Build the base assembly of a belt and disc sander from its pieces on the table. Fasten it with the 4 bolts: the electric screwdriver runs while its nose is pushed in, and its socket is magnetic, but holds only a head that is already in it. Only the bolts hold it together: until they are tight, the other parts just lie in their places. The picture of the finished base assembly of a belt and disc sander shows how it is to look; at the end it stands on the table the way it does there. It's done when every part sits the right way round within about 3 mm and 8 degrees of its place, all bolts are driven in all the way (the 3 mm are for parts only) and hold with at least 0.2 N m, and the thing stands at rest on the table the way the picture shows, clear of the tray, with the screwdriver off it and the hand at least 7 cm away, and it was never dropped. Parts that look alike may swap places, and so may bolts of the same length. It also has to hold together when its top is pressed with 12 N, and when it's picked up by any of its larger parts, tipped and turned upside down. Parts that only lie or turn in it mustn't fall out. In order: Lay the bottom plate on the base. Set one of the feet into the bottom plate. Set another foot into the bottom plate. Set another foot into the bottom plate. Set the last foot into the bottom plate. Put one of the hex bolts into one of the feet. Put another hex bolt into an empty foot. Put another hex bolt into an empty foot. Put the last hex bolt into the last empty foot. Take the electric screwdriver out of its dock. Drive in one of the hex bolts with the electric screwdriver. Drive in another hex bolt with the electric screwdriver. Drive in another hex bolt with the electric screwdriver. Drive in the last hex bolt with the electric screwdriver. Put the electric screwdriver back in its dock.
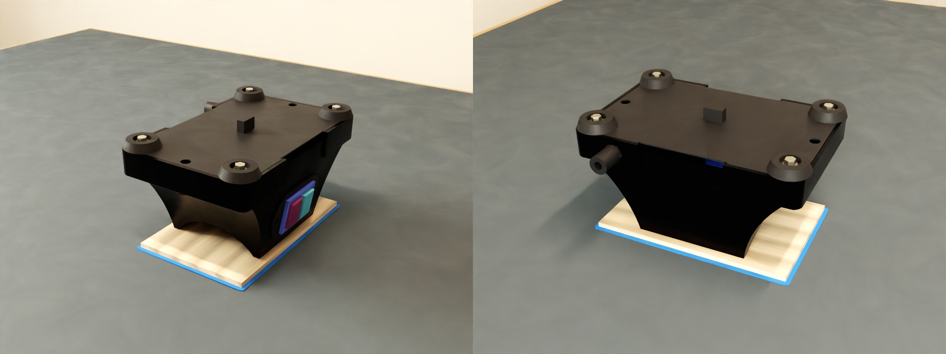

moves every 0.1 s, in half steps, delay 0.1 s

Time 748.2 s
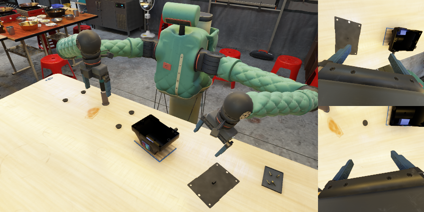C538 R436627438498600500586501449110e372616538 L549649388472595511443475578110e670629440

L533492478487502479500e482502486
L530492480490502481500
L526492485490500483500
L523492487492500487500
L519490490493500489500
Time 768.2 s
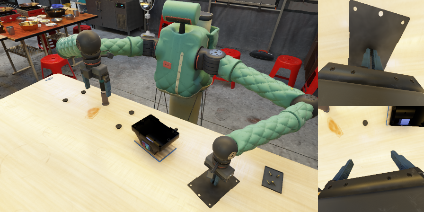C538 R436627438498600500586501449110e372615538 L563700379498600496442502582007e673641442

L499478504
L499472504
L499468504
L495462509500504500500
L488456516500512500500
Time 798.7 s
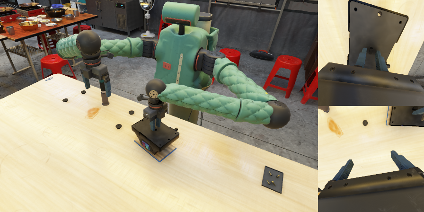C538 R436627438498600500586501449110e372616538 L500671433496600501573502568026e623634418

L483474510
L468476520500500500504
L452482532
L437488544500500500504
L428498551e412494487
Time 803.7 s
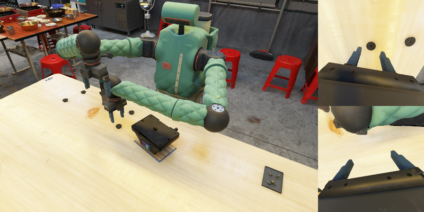C538 R436627438498600500586501449110e372615538 L448687466496600501573503568054e563638416

L504516500500500500494
L504530500
L502544502502500502489
L502544502
L504534500
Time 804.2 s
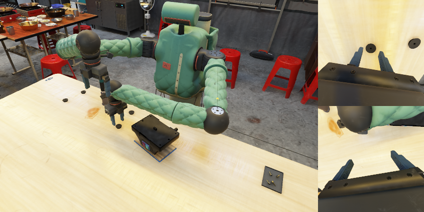C538 R436627438498600500586501449110e372616538 L448694466496600502573502568046e563642416

L502520500
L502508502
L502502502
L502500502
L502498502500500500481
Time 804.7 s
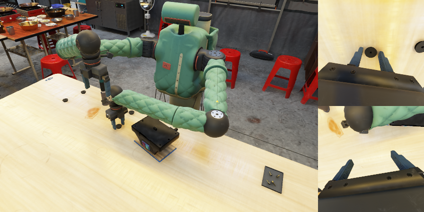C538 R436627438498600500586501449110e372615538 L449700466495600502573502568046e564646416

hold
hold
hold
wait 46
L500494502
L500488502
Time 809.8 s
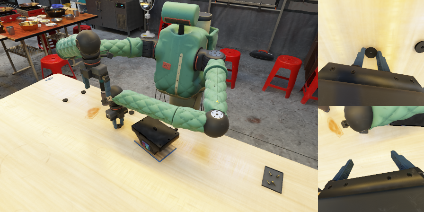C538 R436627438498600500586501449110e372615538 L449700466495600502573502568033e564646416

L502484502
L502480500
L502474500
L502472502
L502472502
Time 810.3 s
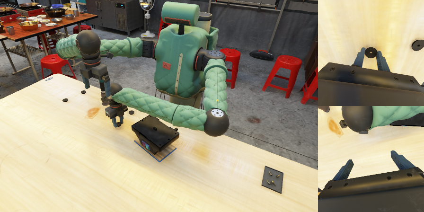C538 R436627438498600500586501449110e372615538 L449696466495600502573502568033e564644416

L502474500
L502478500
L502484502
L502492502
hold
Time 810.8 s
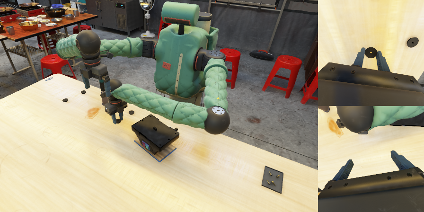C538 R436627438498600500586501449110e372615538 L449690466495600502573502568033e564641416

hold
hold
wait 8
R502498502e500500496 Le498498500
hold
L502498502
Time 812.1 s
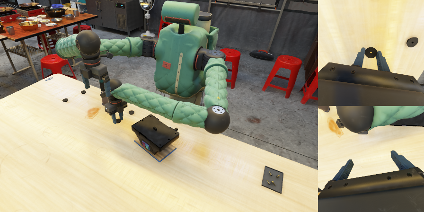C538 R436627438498600500586501449110e372615538 L449690466495600502573502568033e564640416

Re501502494 Le498502500
hold
Re497494494 Le498494500
hold
Re498492496 Le498492502
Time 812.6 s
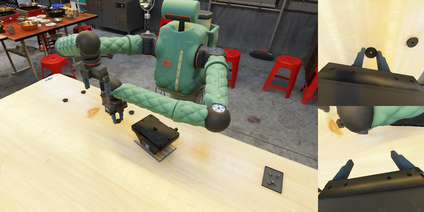C538 R436627438499600500586501449110e371613538 L449690466495600502573502568033e564638416

hold
Re498490496 Le498490502
Re498490496
R502496500 L500496500
Re498494496 Le499494504
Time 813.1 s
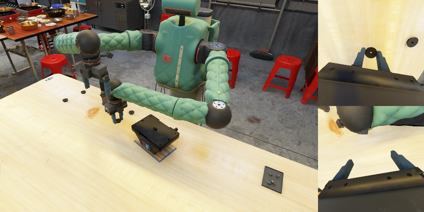C538 R436627438498600500586501449110e370608539 L449690466495600502573502568033e564633416

Re498488496
Re498484496 L502494500
Re498490496
Re498488496
Re500486496
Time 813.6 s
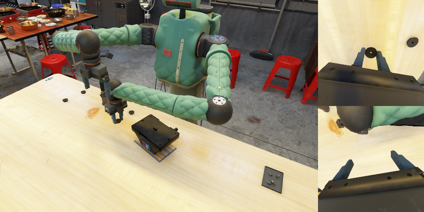C538 R436627438499600500586501449110e369604540 L449691466495600502573502568033e564628416

R504498501e500486496
Re500486496
Re500486496
Re500486498
Re500484498
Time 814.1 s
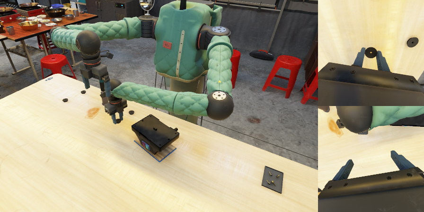C538 R436627438498600500586501449110e368598541 L449691466495600502573502568033e564623417

Re502482498
Re502484498 Le497488510
Re501486496 Le498476512
Re501478496 Le498470514
Re501484496 Le498484518
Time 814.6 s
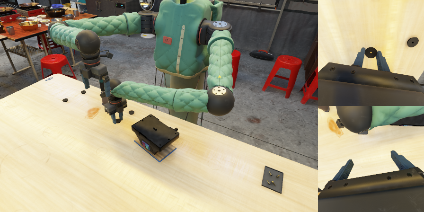C538 R436627438499600500586501449110e367591543 L449690466495600502573502568033e563617417

Re503484496 Le498484518
Re505484495 Le498482518
Re506484497 Le499482520
Re506484497 Le499482520
Re508484497 Le499482520
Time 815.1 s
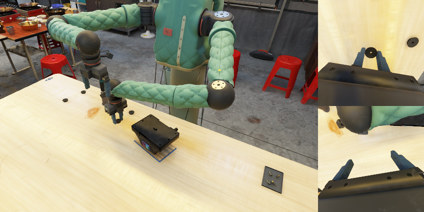C538 R436627438499600500586501449110e367585543 L449691466495600502573502568033e563611419

Re508484497 Le499480522
Re508484497 Le497480523
Re510486497 Le497482523
Re510486497 Le497482525
Re510486497 Le497482523
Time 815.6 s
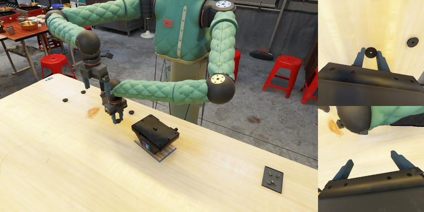C538 R436628438499600500586501449110e366578544 L449691466495600502573502568033e562605421

Re510486497 Le497484523
Re512486497 Le497484523
Re512488497 Le497484523
Re512490497 Le497486521
Re512490497 Le497486521
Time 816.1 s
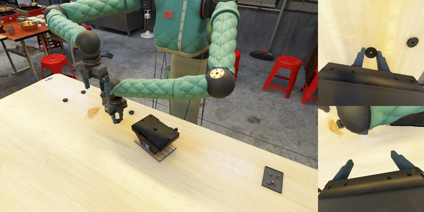C538 R436627438499600500586501449110e367573545 L449691466495600502573502568033e562600423

Re511490495 Le496486519
R502496502 L502496502e494488517
hold
Le493492511
hold
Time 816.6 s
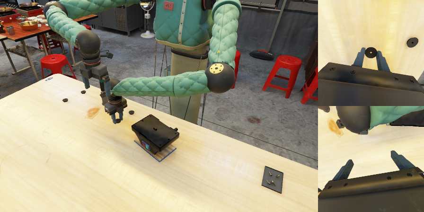C538 R436628439499600500586501449110e367569545 L449691466495600502573502568033e561596425

Le493490511
L504498501
R504492500
Le493498507
hold
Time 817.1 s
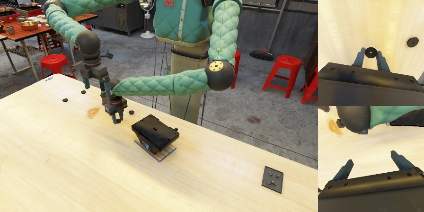C538 R436628438499600500586501449110e368566545 L449691466495600502573502568033e561594427

hold
hold
hold
hold
hold
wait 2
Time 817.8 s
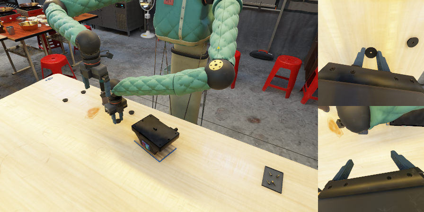C538 R436627438499600500586501449110e368565545 L449690466495600502573502568033e561593427

hold
hold
hold
hold
hold
L502496502
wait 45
L506494499500500504500
L510486497503500508500
L519476494510498517500
L529464490518496528500
